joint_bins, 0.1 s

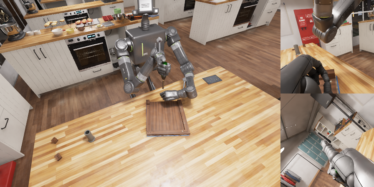R joints 51 8 -41 125 146 94 -53, 532 -89 449, 93 38 2, 38 -93 5, 0, tips 66 95 80, 22 42 73, 5 40 72, -11 37 70, -28 42 74. L joints 49 8 -46 64 103 -94 -54, 380 -48 90, -59 -22 -78, 17 91 -39, 0, tips 18 -40 106, 20 -52 107, 6 -45 63, -10 -43 56, -22 -41 51. Torso joints 282. Base. Camera 1011 -471 850, -68 25 -69, 41 91 -7

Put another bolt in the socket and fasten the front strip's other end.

131 125 129 125 132 126 127 0 128 128 128 128 128 128 128 128 128 128 128 128 128 128 128 129 125 131 118 133 127 135 0 128 128 128 128 128 128 128 128 128 128 128 128 128 128 128 128 128 128 128
